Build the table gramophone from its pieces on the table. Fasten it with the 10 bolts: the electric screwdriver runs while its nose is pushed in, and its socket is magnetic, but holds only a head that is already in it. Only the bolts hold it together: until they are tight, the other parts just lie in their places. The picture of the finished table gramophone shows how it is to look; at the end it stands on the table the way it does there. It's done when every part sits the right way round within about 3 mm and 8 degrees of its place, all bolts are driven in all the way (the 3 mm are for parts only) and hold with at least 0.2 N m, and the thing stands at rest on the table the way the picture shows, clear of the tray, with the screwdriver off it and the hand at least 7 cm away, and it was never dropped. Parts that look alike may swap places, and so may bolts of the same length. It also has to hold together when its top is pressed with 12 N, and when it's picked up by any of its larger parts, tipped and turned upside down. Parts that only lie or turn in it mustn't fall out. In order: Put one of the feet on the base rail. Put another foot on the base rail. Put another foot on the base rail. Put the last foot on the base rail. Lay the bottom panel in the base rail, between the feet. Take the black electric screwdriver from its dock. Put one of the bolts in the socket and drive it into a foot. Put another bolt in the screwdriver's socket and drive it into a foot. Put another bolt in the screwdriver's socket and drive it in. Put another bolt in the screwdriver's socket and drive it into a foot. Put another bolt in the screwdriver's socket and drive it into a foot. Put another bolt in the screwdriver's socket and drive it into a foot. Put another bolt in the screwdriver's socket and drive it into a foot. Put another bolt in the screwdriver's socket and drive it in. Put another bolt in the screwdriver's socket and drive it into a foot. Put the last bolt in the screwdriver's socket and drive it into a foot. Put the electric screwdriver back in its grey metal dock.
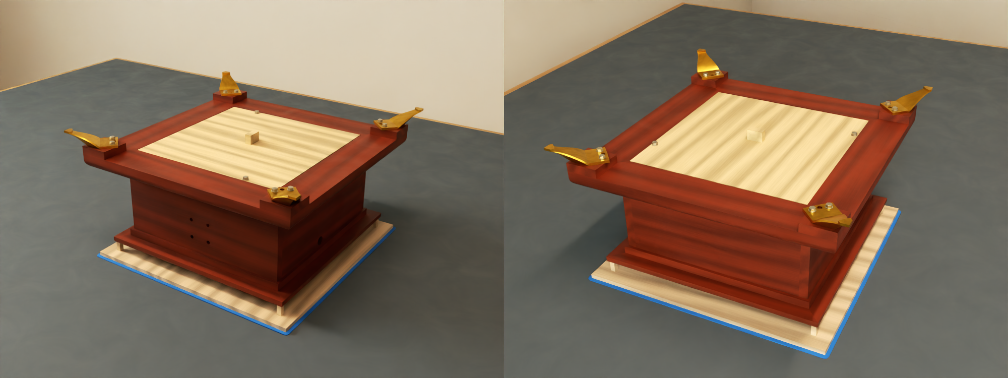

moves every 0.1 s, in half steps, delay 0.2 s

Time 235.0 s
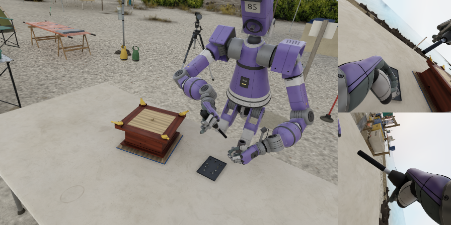C530 R550633446449563442548465420000t511550618i520534618m506541573r490538571e533618561 L590670462422537550546480586000t518460606i519448608m506456568r490458561e695639507

Ri502489492 L483446486
L473458494
L472472500
L475480504
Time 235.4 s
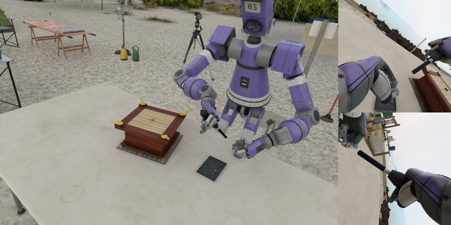C530 R550633446449563442548465420000t512550618i520533618m506541573r490538571e533618561 L590658456422537550546480586000t518460606i519448608m506456568r490458561e696636501

Ri502490493 L482488503
Rt517520488
hold
hold
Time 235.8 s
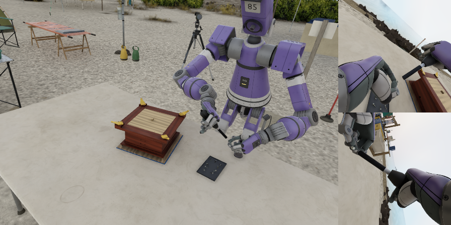C530 R550633446449563442548465420000t512550618i520532617m506541573r490538571e533618561 L584652456422537550546480586000t518460606i519448608m506456568r490458561e693636498

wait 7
Ri502490494
hold
Ri502489492
Rt517519489i503486490
hold
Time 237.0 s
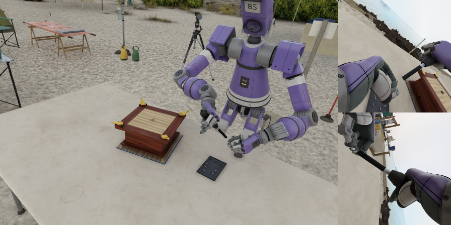C530 R550633446449563442548465420000t512550618i520534618m506541573r490538571e533618561 L584652456422537550546480586000t518460606i519448608m506456568r490458561e693636498

Ri502490493
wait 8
Rt517520488
hold
hold
hold
hold
hold
hold
hold
L500500500496496500500
L499498502491490500500
L498496503484484500500
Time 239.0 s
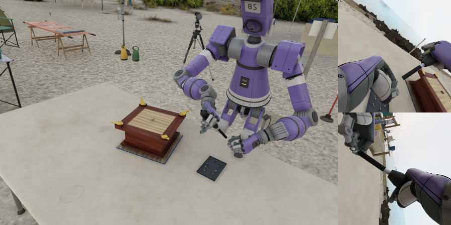C530 R550633446449563442548465420000t512550618i520532617m506541573r490538571e533618561 L584652456422537550546480586000t518460606i519448608m506456568r490458561e693636498

R502498501502500501500 L498496503477480501500
L498494503477478501500
L499494502477478501500
L499496502481482501500
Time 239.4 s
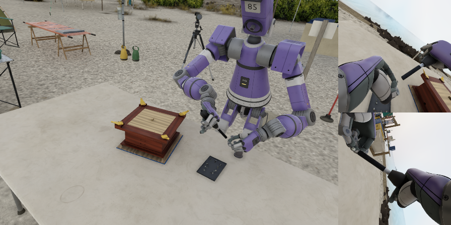C530 R550633446449563442548465419000t512550618i520532617m506541573r490538571e533618561 L583651456417542537537490593000t518460606i519448608m506456568r490458561e693639504

Ri502490494 L501498503488488500500
hold
Ri502489492
Rt517519489i503486491
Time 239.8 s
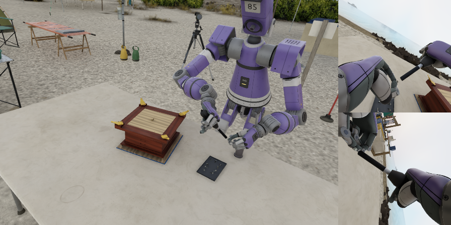C530 R550633446448563442548466419000t512550618i520533617m506541573r490538571e533618561 L583651456414546521525502597000t518460606i519448608m506456568r490458561e689644515

hold
hold
Rm500500497
Ri503486490
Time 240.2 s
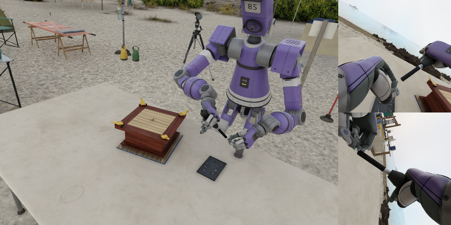C530 R550633446448563442548466419000t512550618i520534619m506541573r490538571e533618561 L583651456413546519523503597000t518460606i519448608m506456568r490458561e689644515

hold
Ri502488492
Ri502490493
Ri502489492
hold
Ri502489493
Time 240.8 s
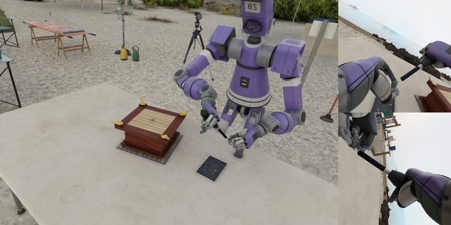C530 R550633446448563442548466419000t512550618i520533618m506541573r490538571e533618561 L583651456413546519523503597000t518460606i519448608m506456568r490458561e689644515

hold
hold
Ri503487491r500501495
hold
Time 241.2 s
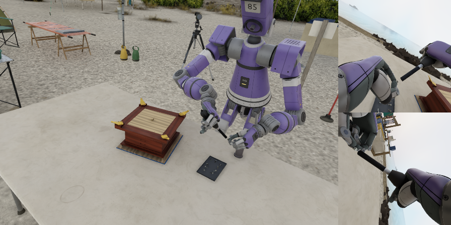C530 R550633446448563442548466419000t512550618i520533618m506541573r490538571e533618561 L583651456413546519523503597000t518460606i519448608m506456568r490458561e689644515

hold
Ri502489492
Ri502489493
hold
Ri502488492
Ri503486490
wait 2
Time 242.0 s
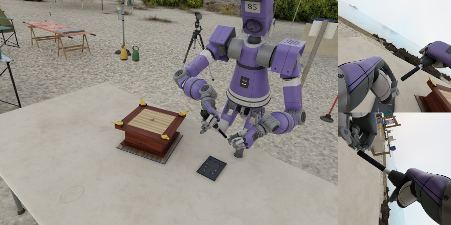C530 R550633446448563442548465419000t512550618i520534618m506541573r490538571e533618561 L583651456413546519523503597000t518460606i519448608m506456568r490458561e689644515

Ri502490493
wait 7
L499498502
L495496504503502499500
L494494506
L494494503503504499500
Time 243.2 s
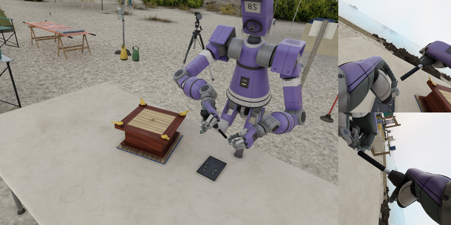C530 R550633446448563442548466419000t512550618i520532617m506541573r490538571e533618561 L583651456413546519523503597000t518460606i519448608m506456568r490458561e689644515

L495494501
L494496499502502501500
L494496499
L498496499
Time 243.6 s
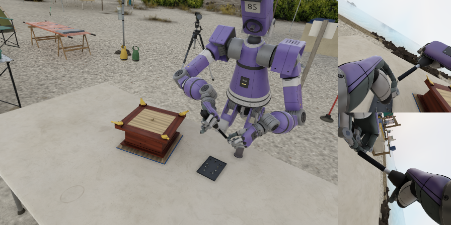C530 R550633446448563442548466419000t512550618i520532617m506541573r490538571e533618561 L582649457414546522526501597000t518460606i519448608m506456568r490458561e689644514

hold
L498498499
L498500499
Rr500501494 L498498499
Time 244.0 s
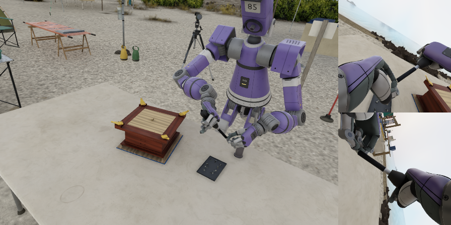C530 R550633446449563442548465419000t512550618i520532617m506541573r490538571e533618561 L581649457414545523526501597000t518460606i519448608m506456568r490458561e688644513

L501498498
L498500499
hold
L500500500
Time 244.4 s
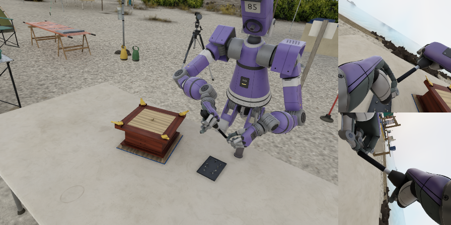C530 R550633446449563442548466420000t512550618i520532617m506541573r490538571e533618561 L581649456414545523526501597000t517460606i519448608m506456568r490458561e688644513

L501498498501498498500
L500500500505494496500
L499500502510492494500
L500498504513488494500
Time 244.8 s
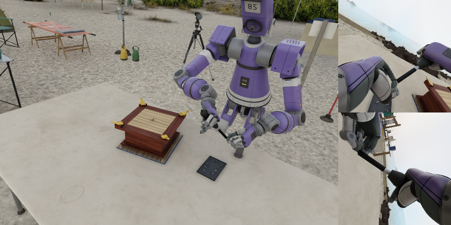C530 R550633446449563442548466420000t512550618i520532617m506541573r490538571e533618561 L581649456414546523526500597000t518461606i519448607m506456568r490458561e687644513

L500498504512486491500i500502499
L500498504511488493500
Rt517520488 L499498502510490494500
R500498500 L499500502506494497500
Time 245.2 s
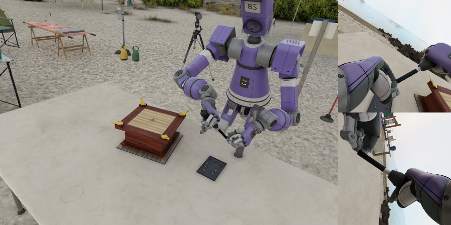C530 R550633446449563442548466419000t512550618i520532617m506541573r490538571e533618561 L581649457415548520517491598000t518461606i519448607m506456568r490458561e682646517

L502500501
L506506501501500498500
L511510501
L513512501
